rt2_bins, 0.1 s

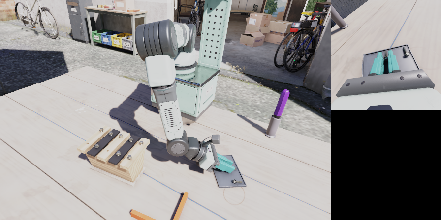R 234 329 22, -47 73 -50, 84 54 0, 17. Camera 817 419 596, -72 -45 -53, -55 84 2

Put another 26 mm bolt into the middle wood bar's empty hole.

0 128 128 128 128 128 128 255
